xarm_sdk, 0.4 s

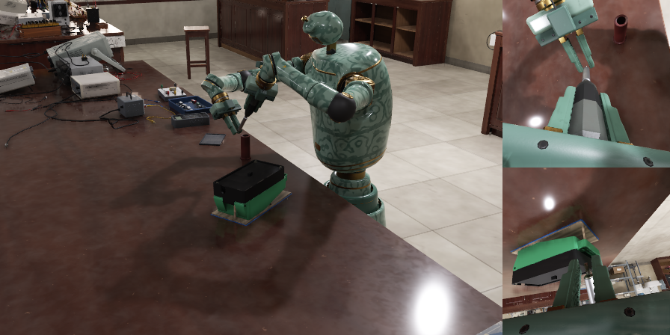R 528 87 180, -30 63 -72, -91 -42 1, 16. L 491 168 292, 24 -51 -82, -94 10 -34, 29. Base. Camera 982 2056 843, -23 -90 -37, -97 25 -1
right.set_servo_cartesian([528.1, 86.8, 180.3, 179.6, 43.9, -65.1])
right.set_gripper_position(121)
left.set_servo_cartesian([490.6, 168.0, 291.9, -157.8, -27.3, -106.6])
left.set_gripper_position(224)
base.move(0.0, 0.0, 0.0)

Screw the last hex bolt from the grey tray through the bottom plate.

right.set_servo_cartesian([530.8, 78.6, 187.1, 179.6, 43.9, -65.1])
left.set_servo_cartesian([489.4, 175.2, 298.6, -158.2, -26.9, -106.4])
left.set_gripper_position(147)
